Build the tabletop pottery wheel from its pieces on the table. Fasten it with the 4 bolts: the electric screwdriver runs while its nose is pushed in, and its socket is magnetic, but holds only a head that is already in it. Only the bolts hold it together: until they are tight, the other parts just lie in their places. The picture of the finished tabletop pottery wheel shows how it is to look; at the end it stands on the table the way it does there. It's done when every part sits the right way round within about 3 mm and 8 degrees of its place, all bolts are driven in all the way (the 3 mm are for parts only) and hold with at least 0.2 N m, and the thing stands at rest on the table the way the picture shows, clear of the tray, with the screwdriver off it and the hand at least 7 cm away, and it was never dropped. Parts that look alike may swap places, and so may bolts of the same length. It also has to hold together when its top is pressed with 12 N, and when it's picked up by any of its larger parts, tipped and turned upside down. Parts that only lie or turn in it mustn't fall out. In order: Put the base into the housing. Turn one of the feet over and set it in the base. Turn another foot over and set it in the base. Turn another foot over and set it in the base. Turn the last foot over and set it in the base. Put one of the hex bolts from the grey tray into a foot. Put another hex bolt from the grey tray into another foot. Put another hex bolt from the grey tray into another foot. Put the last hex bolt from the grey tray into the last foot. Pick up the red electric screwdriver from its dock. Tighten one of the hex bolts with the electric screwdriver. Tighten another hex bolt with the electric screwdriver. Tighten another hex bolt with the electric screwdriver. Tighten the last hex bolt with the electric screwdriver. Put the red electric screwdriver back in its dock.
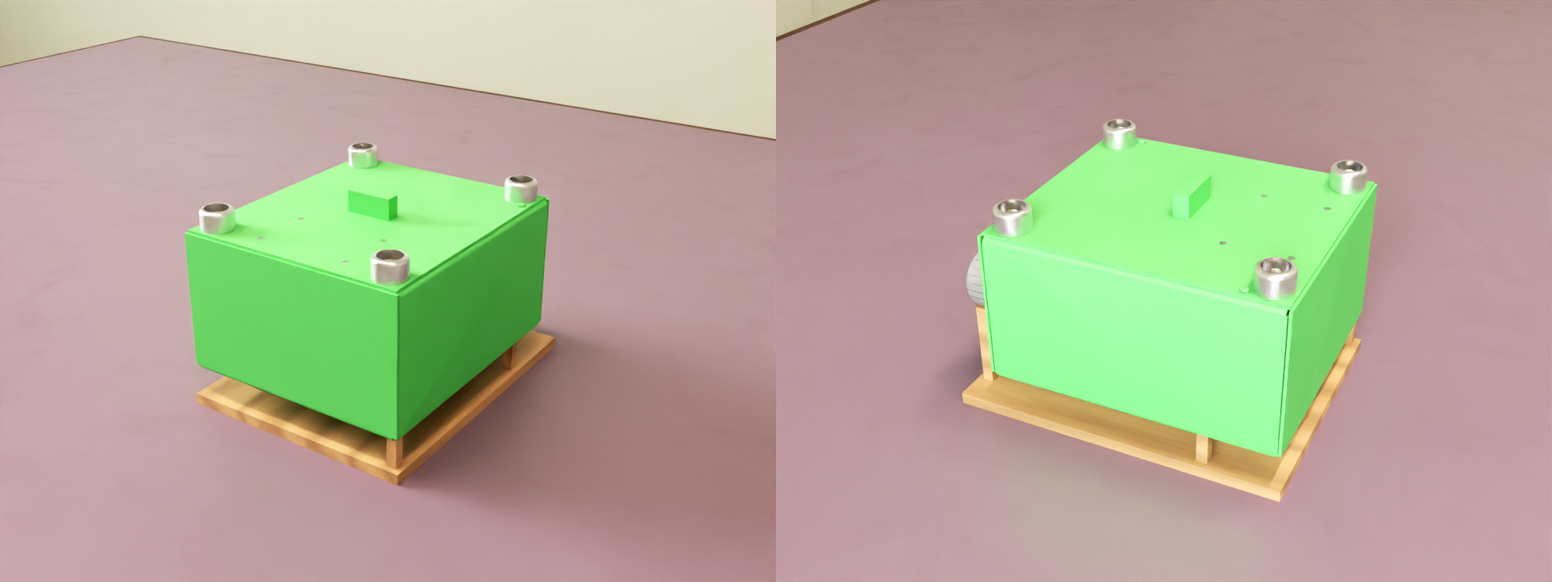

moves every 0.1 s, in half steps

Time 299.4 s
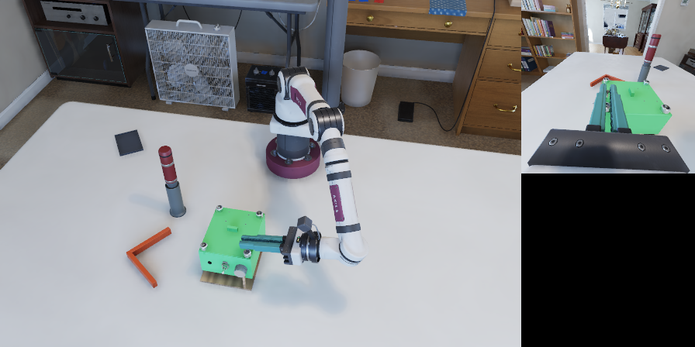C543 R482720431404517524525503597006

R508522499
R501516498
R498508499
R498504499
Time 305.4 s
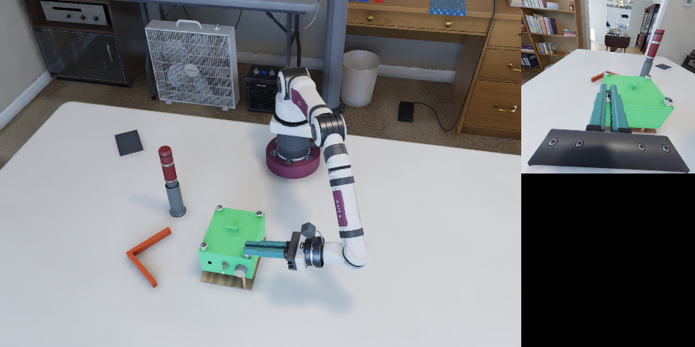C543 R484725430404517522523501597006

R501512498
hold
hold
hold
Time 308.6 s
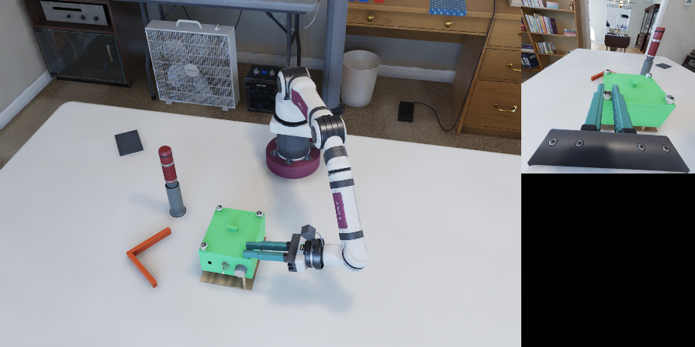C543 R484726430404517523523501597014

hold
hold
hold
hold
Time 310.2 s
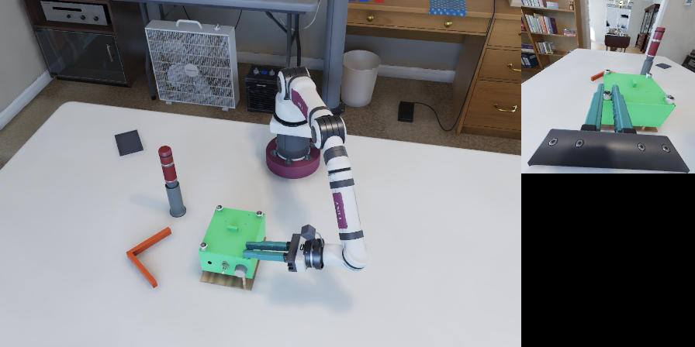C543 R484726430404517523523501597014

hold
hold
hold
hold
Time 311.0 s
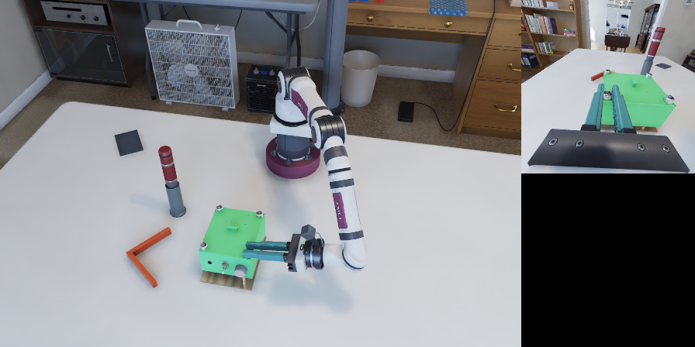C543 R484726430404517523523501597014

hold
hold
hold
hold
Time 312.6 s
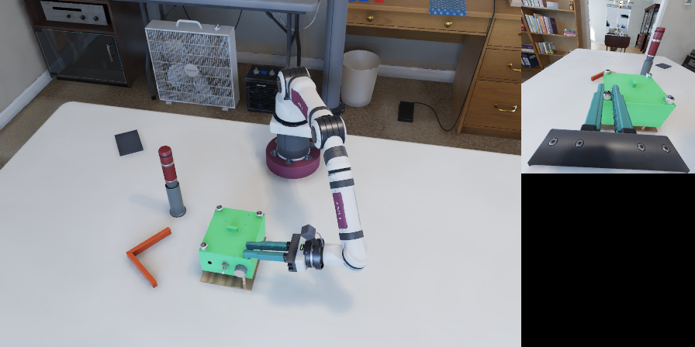C543 R484726430404517523523501597014

hold
hold
hold
hold
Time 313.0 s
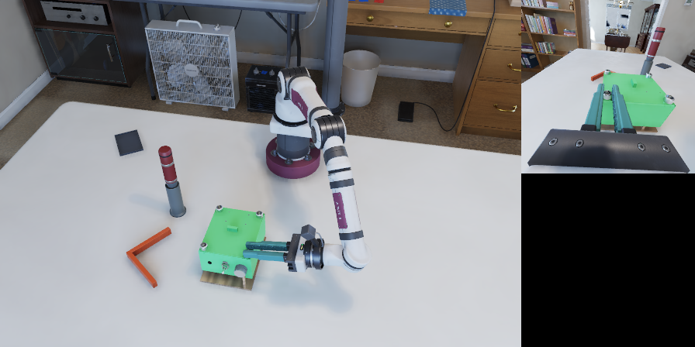C543 R484726430404517523523501597014

hold
hold
hold
hold
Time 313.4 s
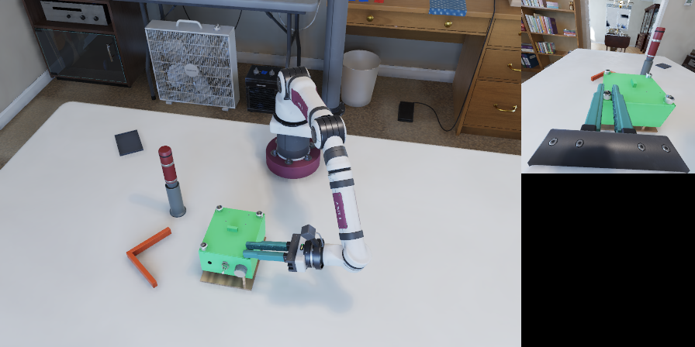C543 R484726430404517523523501597014

hold
hold
hold
hold
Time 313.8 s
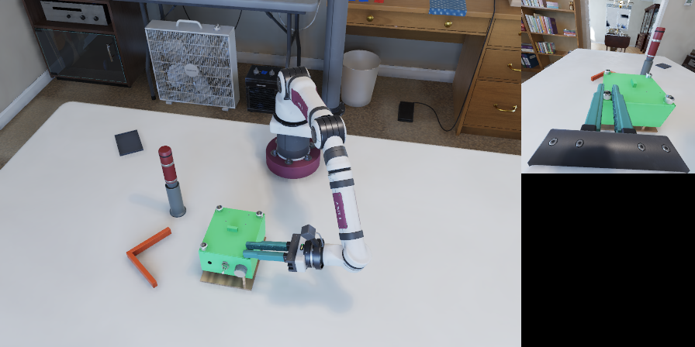C543 R484726430404517523523501597014

hold
hold
hold
hold
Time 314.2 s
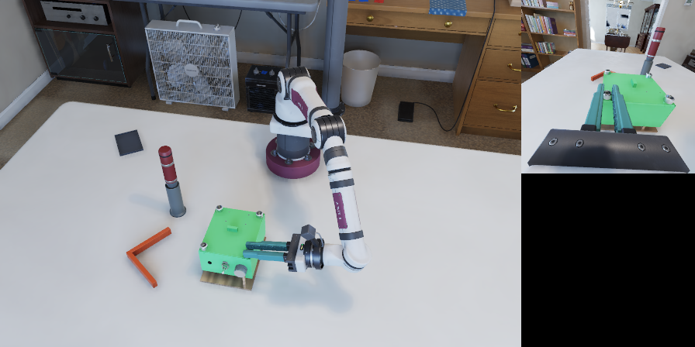C543 R484726430404517523523501597014

hold
hold
hold
R500496500
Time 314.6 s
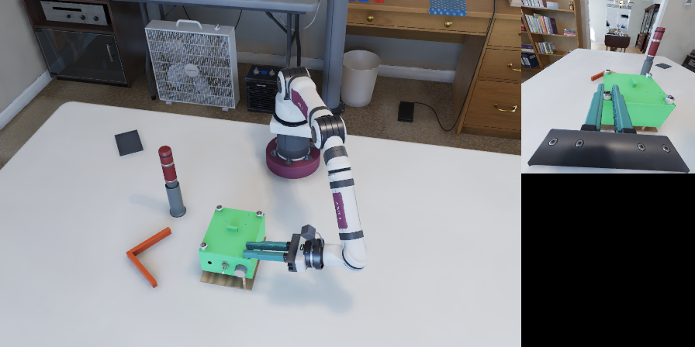C543 R484726430404517523523501597014

R497484503498500499500
R494470508498500496500
R482462519494502485500
R471458533492504475500
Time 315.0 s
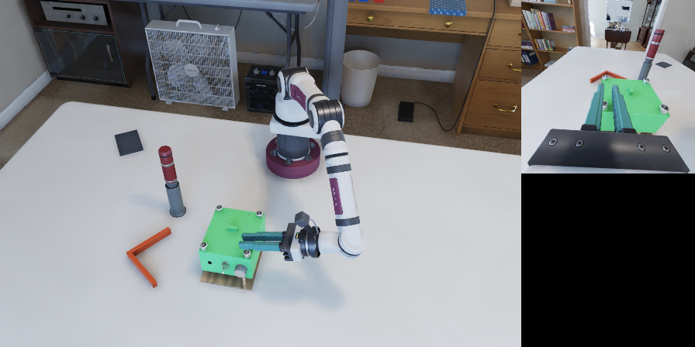C543 R481720433406525522523502597014

R462456544491504467500
R457456550489504466538
R456458552488504464500
R457462553489506463500
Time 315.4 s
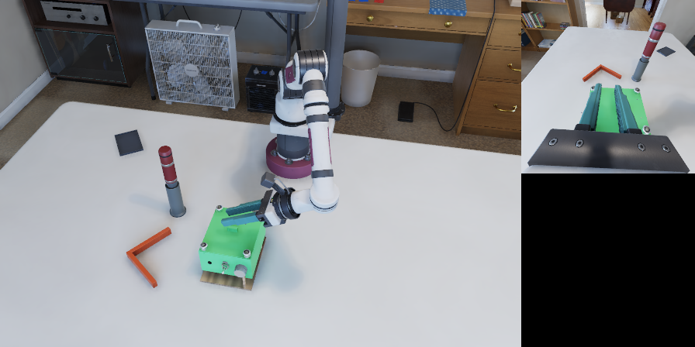C543 R472711444416550521526504597031

R458464556489506463500
R456464555488504464500
R456466552488504464500
R456468549489506463500
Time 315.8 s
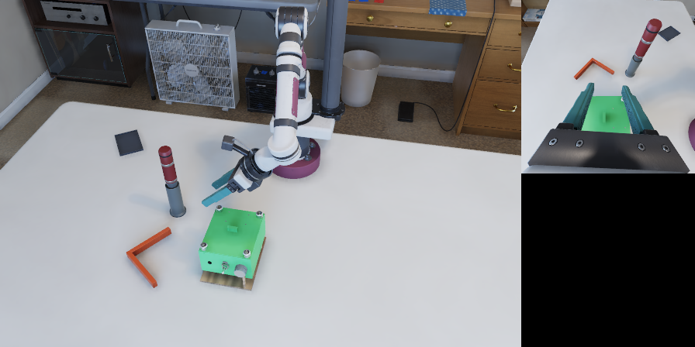C543 R462704456433572517530505595052

R457470547489506463500
R457470547488504464500
R457472547489504466500
R458474549489504466500
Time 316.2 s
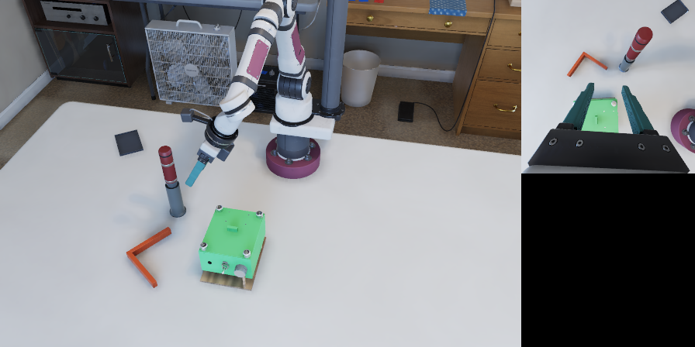C543 R453698466456589512534504594052

R457478550489504466500
R457480550489504466500
R459482551489504466500
R457482553489504466500
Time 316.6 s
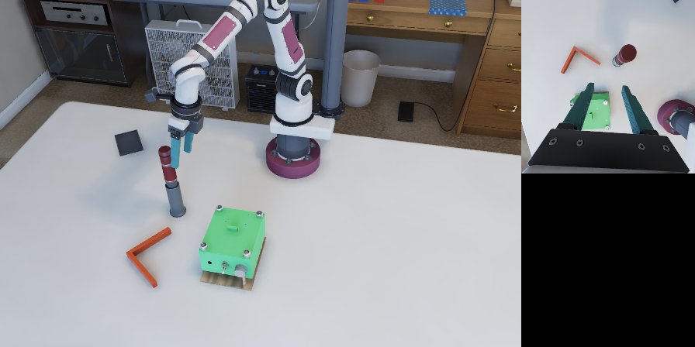C543 R444694477482598504538503593052

R457486553489502466500
R457494550489502466500
R461510546491504470500
R464524538493502474500
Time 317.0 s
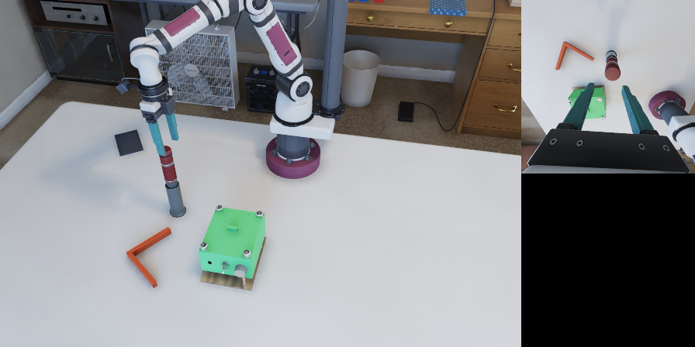C543 R435694487507600495540501592052

R478536524495502483500
R490546510
R496550502
R497550500
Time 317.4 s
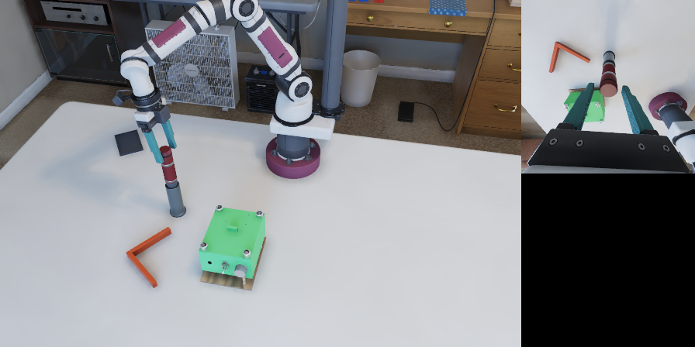C543 R433704489513599494541501591052

R499550502
R500548500
R500536500500500500500
R500526503
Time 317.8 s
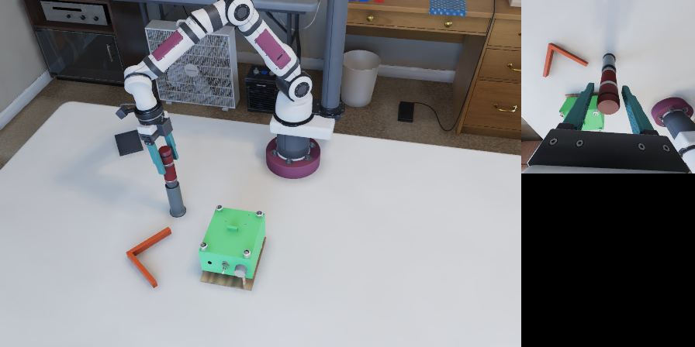C543 R433713490513599494541500591052

hold
hold
hold
hold
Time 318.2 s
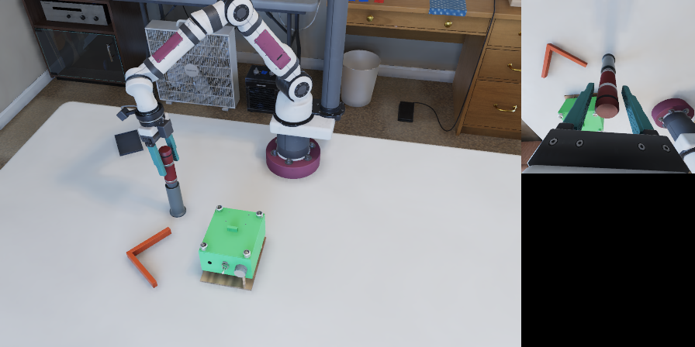C543 R433714490513599494541500591052

hold
hold
hold
hold
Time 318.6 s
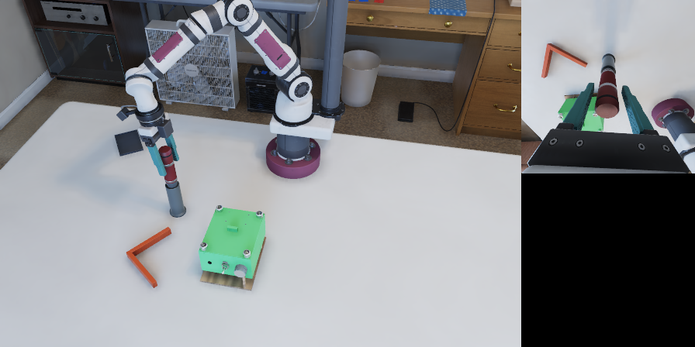C543 R433714490513599494541500591052

hold
hold
hold
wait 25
R498504499
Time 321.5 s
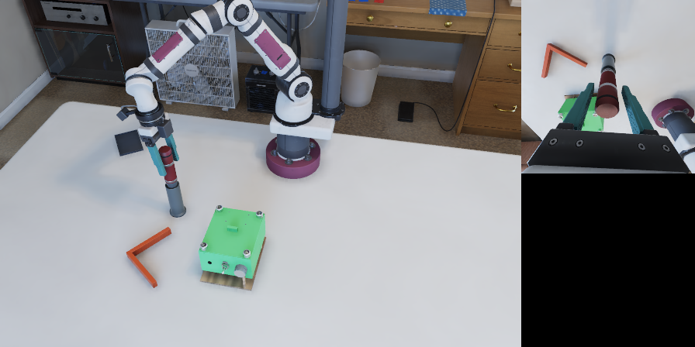C543 R433714490513599494541500591052

R500514497
R500524497
R500532500
R499534502
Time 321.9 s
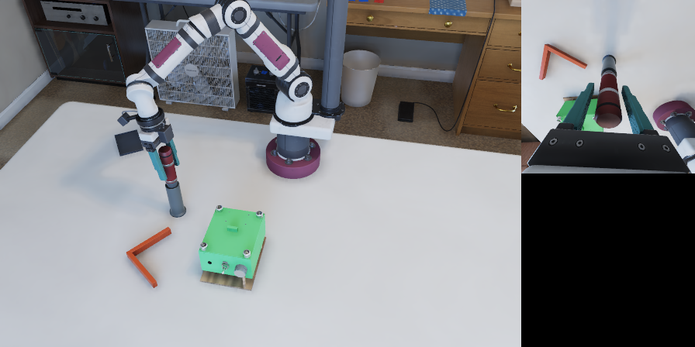C543 R433718490513599494541500591052

R499526502
R500516500
R500508500
hold
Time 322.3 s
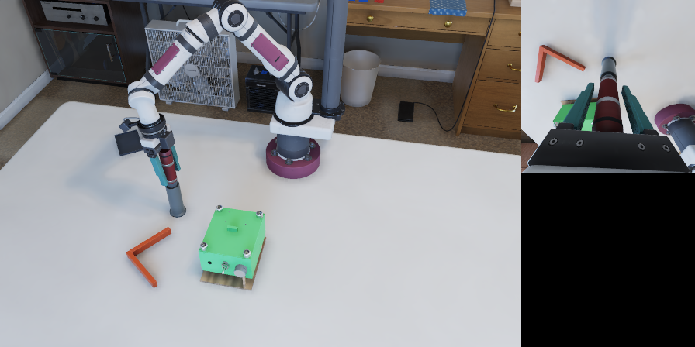C543 R433723490513599494541500591052

hold
R500500500500500500460
R500500500500500500460
R500500500500500500460
R500500500500500500460
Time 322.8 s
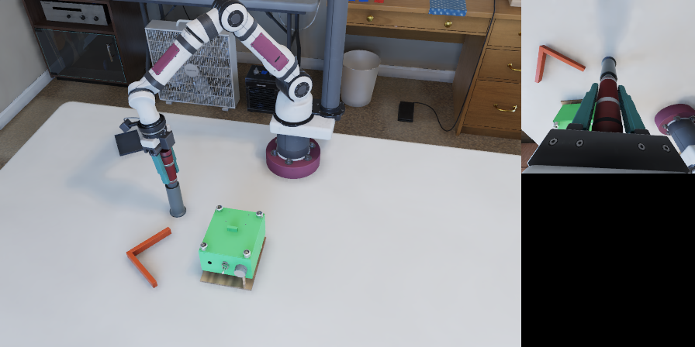C543 R433723490513599494541500591034

R500500500500500500490
R500500500500500500490
R500500500500500500490
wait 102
R500488500
R500472500
R500454500
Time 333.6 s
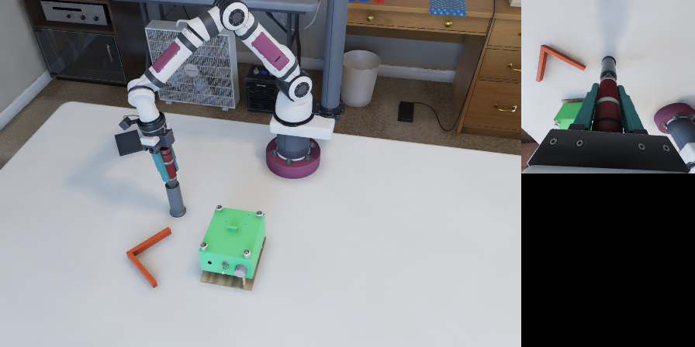C543 R433721490513599494541500591034

R500446500
R500442500
R500442500
R502442501
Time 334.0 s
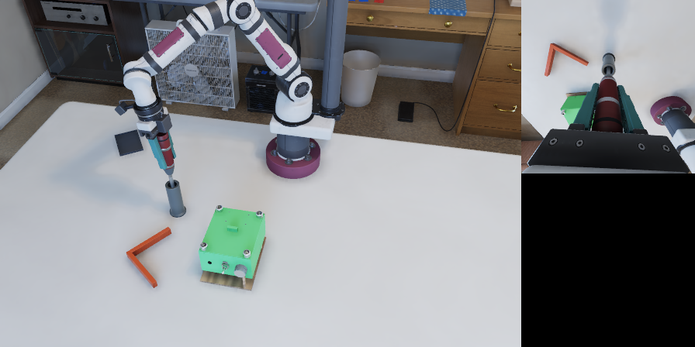C543 R433708490512599494541501591034

R502440501
R500440500
R501440498
R511444480
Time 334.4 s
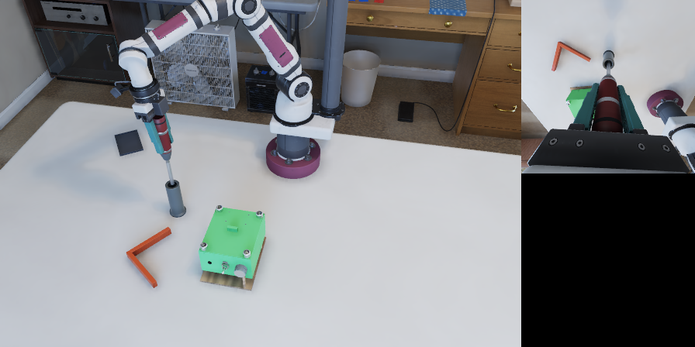C543 R433695490512599494541501591034

R521452455
R532464431
R542474413
R546482404
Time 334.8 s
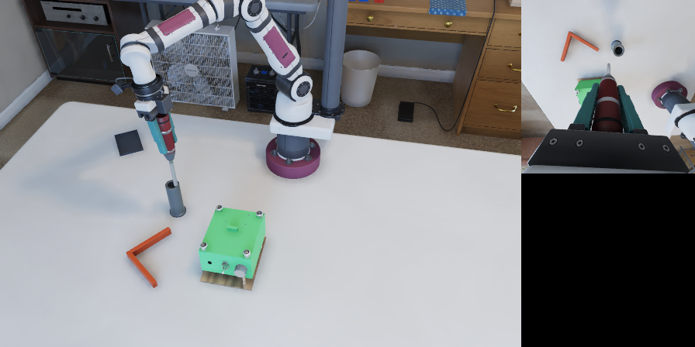C543 R438688479512599495541500591034

R548490402
R549494401
R549496401
R548500402
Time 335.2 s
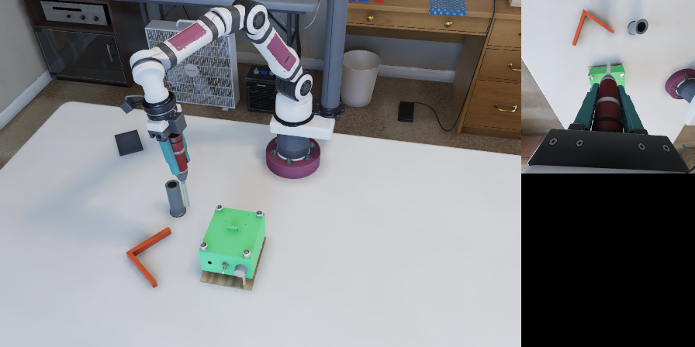C543 R450685455512599495541499591034

R547504407
R540512419
R533520434
R520528459
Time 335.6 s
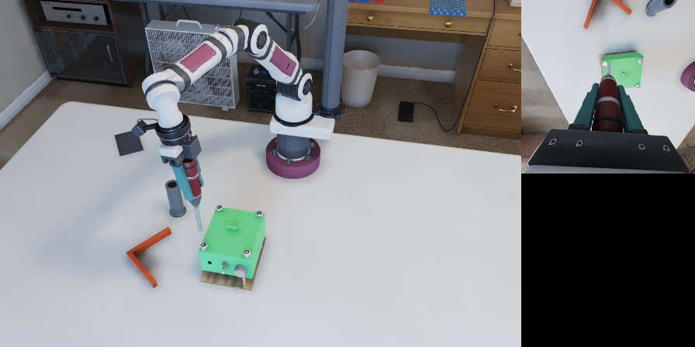C543 R459688438512599495541500591034

R508524483
R501516496498500499500
R498508499
R497504500
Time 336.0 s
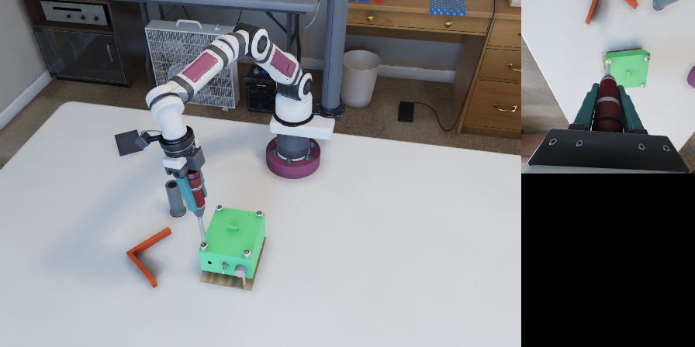C543 R460692436513599494541500591034

hold
hold
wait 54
R498502499
R496508499
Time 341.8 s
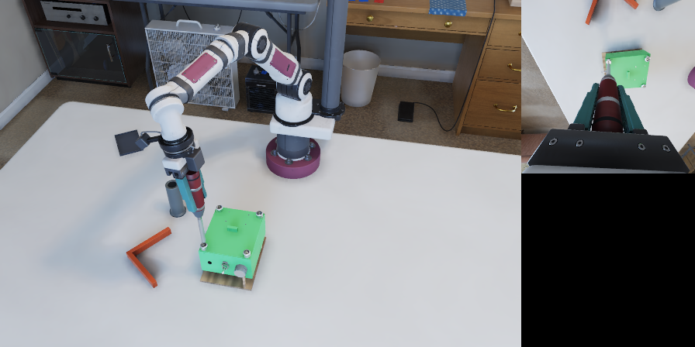C543 R460692436513599494541500591034

R494510501
R496508502
R497506500
R499504502
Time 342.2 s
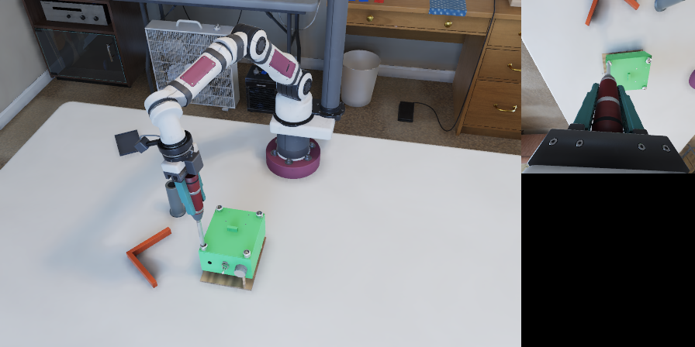C543 R459695436513599494541500591034

R500502500
R500502500
hold
R502502501
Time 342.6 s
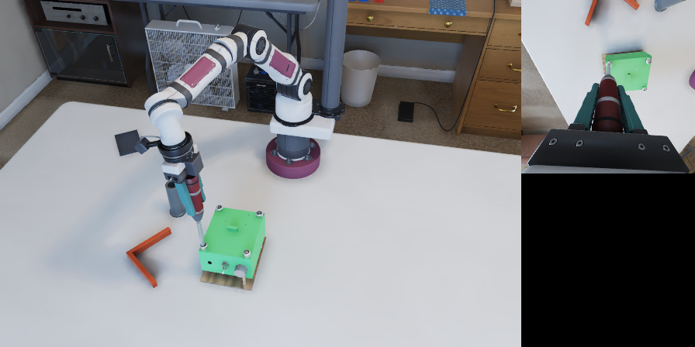C543 R459696436513599494541500591034

hold
R503502500
R504500501
R506500499
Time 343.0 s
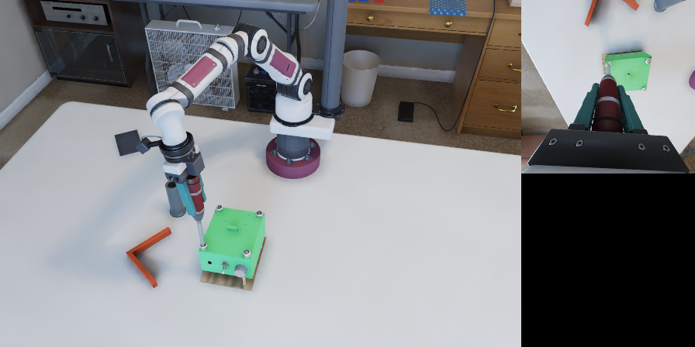C543 R459696436512599494541500591034

hold
R503500500
hold
hold
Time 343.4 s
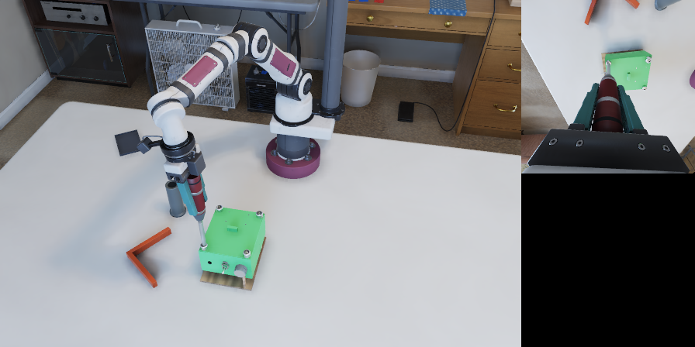C543 R460696436512599494541501591034

hold
hold
R497500500
R497502500
hold
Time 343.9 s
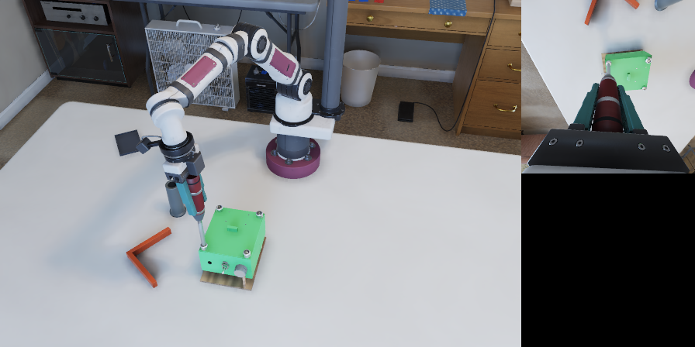C543 R459696436512599494541500591034

hold
hold
hold
hold
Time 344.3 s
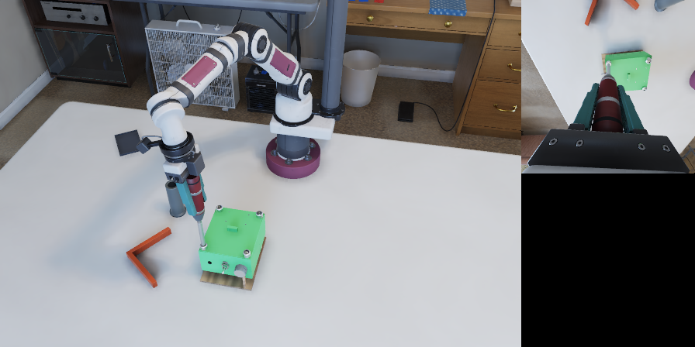C543 R459696436512599494541500591034

hold
hold
hold
hold
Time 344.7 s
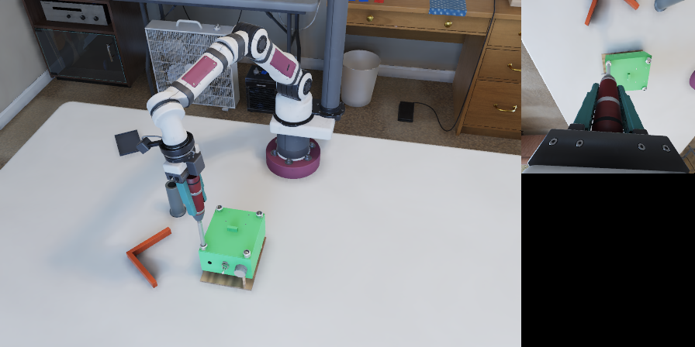C543 R459696436512599494541500591034

hold
hold
hold
hold
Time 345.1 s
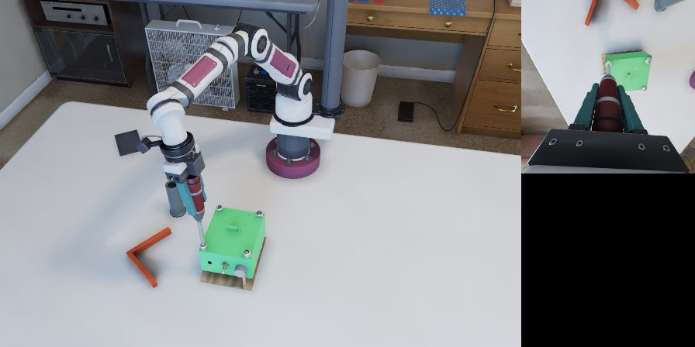C543 R459696436512599494541500591034

hold
R503500500500500500500
hold
R503500500
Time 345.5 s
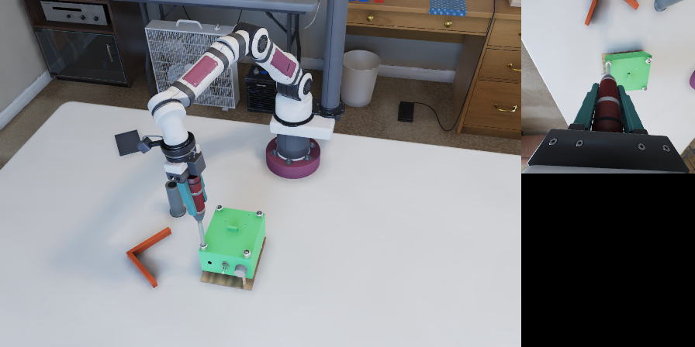C543 R459696436512599494541501591034

hold
R502500501
hold
hold
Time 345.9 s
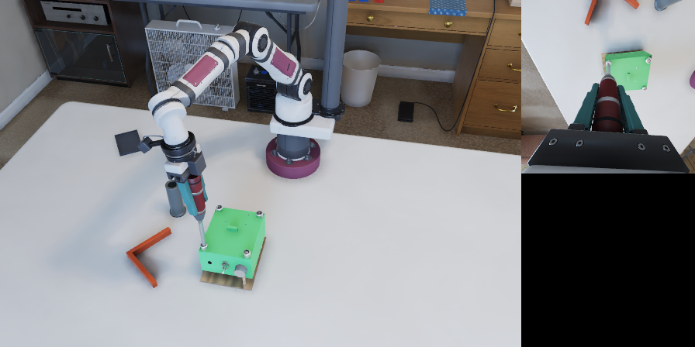C543 R460696436512599494541501591034

hold
hold
hold
R498500499
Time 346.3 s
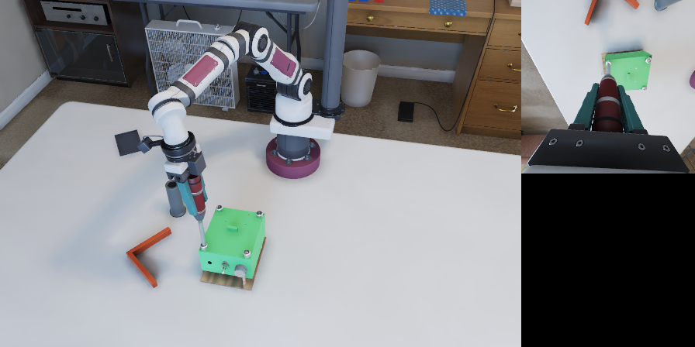C543 R460696436512599494541501591034

R498502499
hold
R500502500
hold
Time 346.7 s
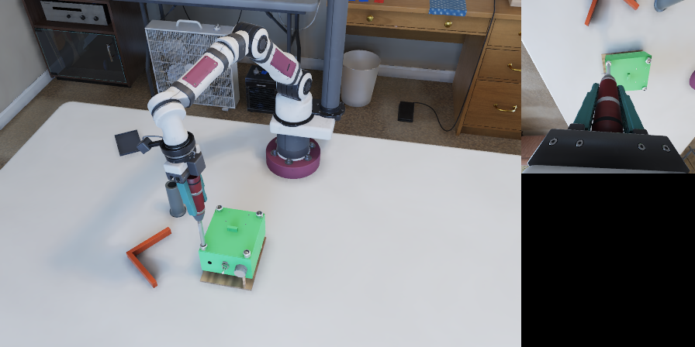C543 R459696436512599494541500591034

hold
hold
hold
hold
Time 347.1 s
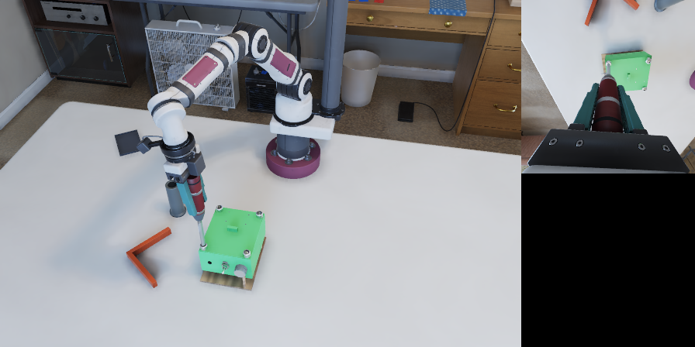C543 R459696436512599494541500591034

hold
hold
hold
hold
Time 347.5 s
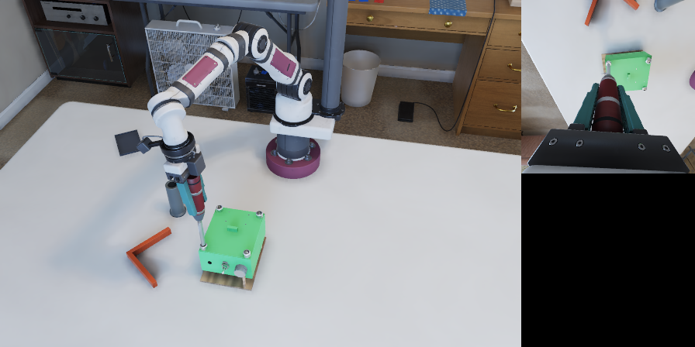C543 R459696436512599494541500591034

hold
hold
hold
hold
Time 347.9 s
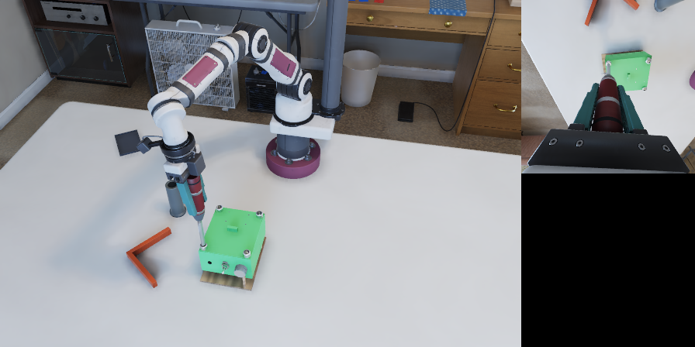C543 R459696436512599494541501591034

R503500500500500500500
hold
R503500500
hold
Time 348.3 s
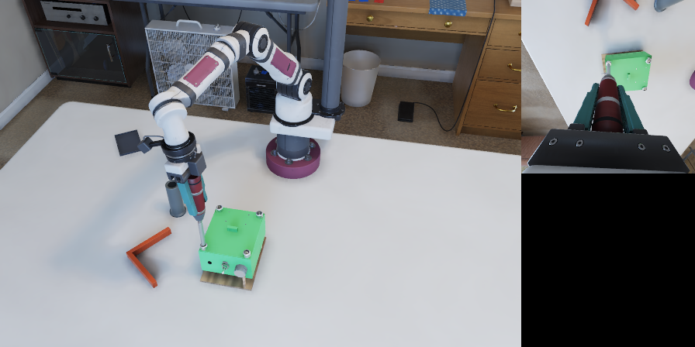C543 R460696436511599494541501591034

hold
hold
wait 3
R500502500
R498502499
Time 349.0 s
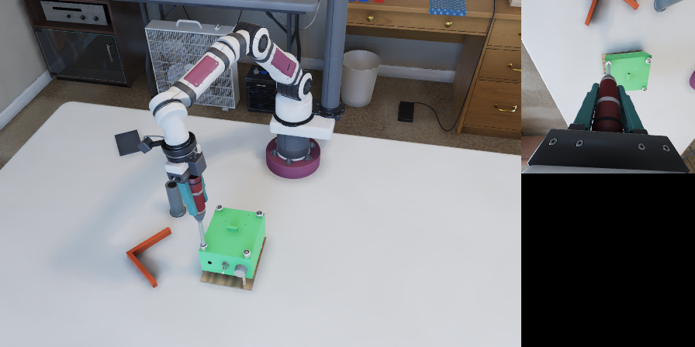C543 R460696436511599494541501591034

hold
R500502500
hold
R500502500
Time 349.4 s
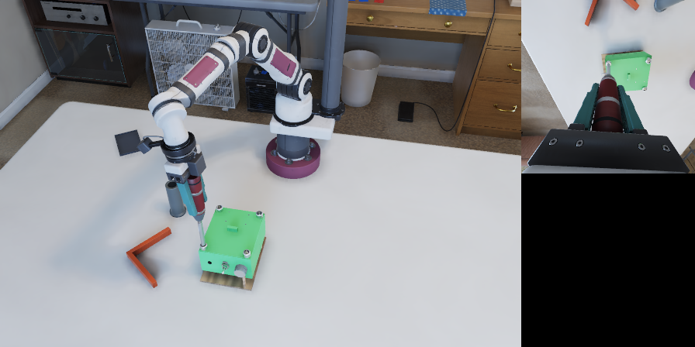C543 R460696436511599494541501591034

hold
hold
hold
hold
